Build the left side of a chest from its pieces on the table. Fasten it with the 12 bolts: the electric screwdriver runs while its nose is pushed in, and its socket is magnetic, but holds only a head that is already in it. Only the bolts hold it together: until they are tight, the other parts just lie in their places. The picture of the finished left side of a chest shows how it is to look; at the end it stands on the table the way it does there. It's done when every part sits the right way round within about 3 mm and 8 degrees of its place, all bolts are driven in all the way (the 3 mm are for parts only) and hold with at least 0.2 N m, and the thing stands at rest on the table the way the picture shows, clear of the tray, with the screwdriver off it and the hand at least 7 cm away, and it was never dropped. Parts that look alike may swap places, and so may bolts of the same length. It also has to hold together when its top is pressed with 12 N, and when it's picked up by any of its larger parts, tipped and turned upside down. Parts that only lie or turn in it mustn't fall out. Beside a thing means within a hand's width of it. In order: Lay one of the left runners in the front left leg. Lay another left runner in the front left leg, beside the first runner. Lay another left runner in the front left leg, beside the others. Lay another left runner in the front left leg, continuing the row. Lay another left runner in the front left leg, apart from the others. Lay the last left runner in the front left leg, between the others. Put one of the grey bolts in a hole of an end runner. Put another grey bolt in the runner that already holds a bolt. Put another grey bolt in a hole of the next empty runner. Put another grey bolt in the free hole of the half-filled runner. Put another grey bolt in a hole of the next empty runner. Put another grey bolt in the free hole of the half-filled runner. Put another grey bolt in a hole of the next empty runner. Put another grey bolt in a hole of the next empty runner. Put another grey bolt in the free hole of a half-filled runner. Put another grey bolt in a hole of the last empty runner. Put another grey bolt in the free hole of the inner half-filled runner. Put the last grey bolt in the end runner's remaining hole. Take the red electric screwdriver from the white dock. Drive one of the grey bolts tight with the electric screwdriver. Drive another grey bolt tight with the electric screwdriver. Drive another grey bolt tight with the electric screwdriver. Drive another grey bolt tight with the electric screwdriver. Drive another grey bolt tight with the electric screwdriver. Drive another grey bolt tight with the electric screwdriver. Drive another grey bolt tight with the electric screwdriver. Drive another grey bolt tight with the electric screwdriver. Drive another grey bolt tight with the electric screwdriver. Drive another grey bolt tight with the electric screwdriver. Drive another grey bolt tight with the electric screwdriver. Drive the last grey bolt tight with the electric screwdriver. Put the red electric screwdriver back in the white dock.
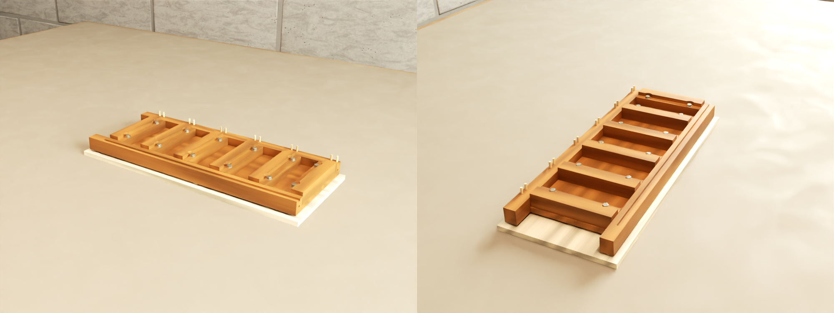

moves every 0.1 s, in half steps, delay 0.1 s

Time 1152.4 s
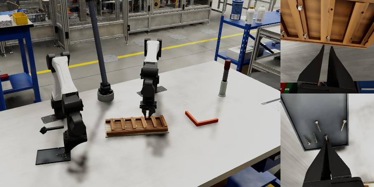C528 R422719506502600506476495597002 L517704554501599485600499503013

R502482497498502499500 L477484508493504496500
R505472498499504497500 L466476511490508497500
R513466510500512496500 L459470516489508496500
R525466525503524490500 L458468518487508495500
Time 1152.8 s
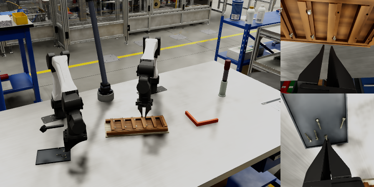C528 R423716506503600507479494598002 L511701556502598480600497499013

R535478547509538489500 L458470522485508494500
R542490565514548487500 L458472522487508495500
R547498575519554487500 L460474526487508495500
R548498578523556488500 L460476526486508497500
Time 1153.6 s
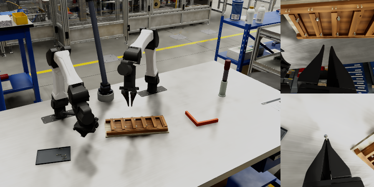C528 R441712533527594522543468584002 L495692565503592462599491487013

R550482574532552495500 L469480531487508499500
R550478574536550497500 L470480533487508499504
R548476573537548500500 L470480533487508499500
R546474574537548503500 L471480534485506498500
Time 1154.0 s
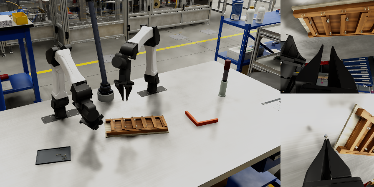C528 R450708547537587533567450555002 L489688571501589454598490482017

R543472570541546505500 L474482534486506501497
R542470565543546506500 L476484535486506501500
R537468560543542508500 L479486534486506501507
R534466563542540510500 L480486535487508502500
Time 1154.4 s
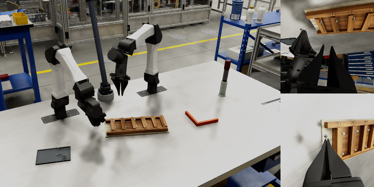C528 R458703560545578544581444515002 L484685578498584446597488478014

R531466559545540514500 L480486535487508502500
R528464557547538515500 L480488535486506504500
R525466549546536517500 L482490536486506504500
R524468548547532518500 L484492537486506504500
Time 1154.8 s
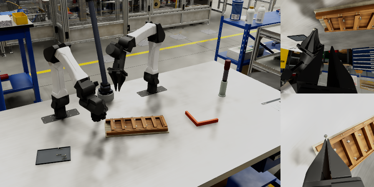C528 R463696571550567554586455477002 L480683585492579439596489473014

R522470542547530519500 L485496531486506504500
R518472538546528521500 L486500524489504503500
R513474530537522516500 L488510509492502502500
R508480523527514513500 L490522494497502501500
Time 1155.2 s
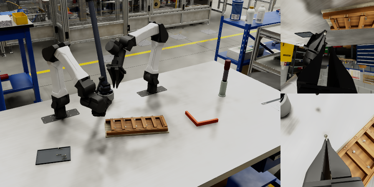C528 R467691579553557563584478450002 L477684589488574434595489470014

R506488515515508506500 L493530480
L491532474
R501498503 L494528474
L497522480
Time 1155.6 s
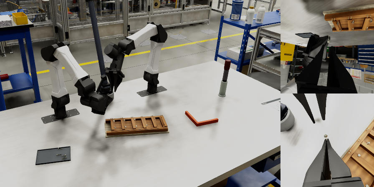C528 R467690580553554565583484446002 L476689585488574434595489470014

L499516490
L500510496
L499506497502502501500
hold
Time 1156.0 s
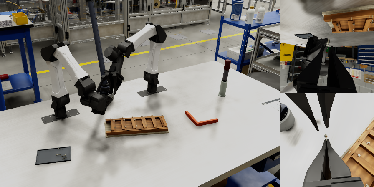C528 R467690580553554565583484446002 L475690584487574434595489470014

hold
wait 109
L500506496500500500500
L500508491
L500512491
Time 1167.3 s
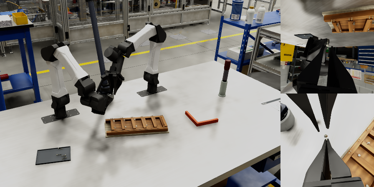C528 R467690580553554565583484446002 L475691583487574434595490470014

L500516491500500500500
L500516491
L498514492500502500495
L498512495
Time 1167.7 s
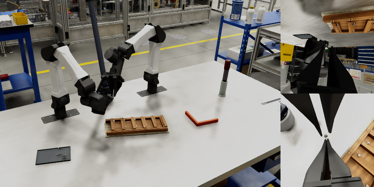C528 R467690580553554565583484446002 L475693581487574434595490471014

hold
hold
L503504499501500498497
L501506498
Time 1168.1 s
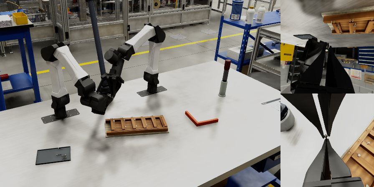C528 R467690580553554565583484446002 L475693581487573434595490470006

hold
hold
L504506497
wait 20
R500498500500500500514
R500500500500500500504 L503504499500500500500
R501500503500500500497 L502502501
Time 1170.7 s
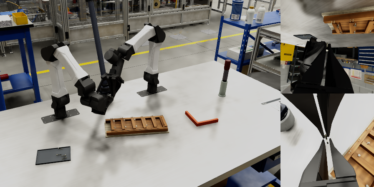C528 R467690580553554565583484446002 L475693581486573433595490470006

L502500501
R500500500500500500505
R499500497
R497496496 L503500499
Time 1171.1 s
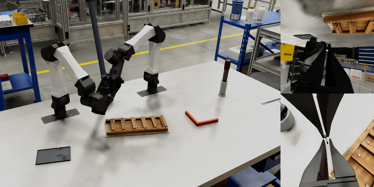C528 R467690580553554565582484446010 L475693581486573433595490470006

R493492487500500500500 L505500496501500498500
R490488476497504501500 L508502491504498497500
R489492455494508506500 L523504476510496494500
R488502436491512511504 L538506462515494490500
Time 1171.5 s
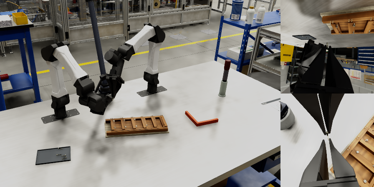C528 R466688576554556563581484444010 L477694579489576435595489471006

R487518417485516519500 L558508446522492489500
R484530406482520524500 L574512438526492490500
R481536400482522529497 L588512437530490492500
R476538397483524530500 L593514445531490494500
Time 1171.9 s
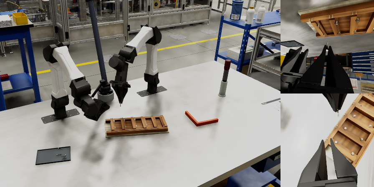C528 R463693558552570548575489435011 L490696568499586448596486475006

R470536398483526530500 L597516449531490497500
R462534400483526530500 L601518456530490501500
R454530403486524529500 L601522463530490503500
R448530404488524530500 L603524473528490507500
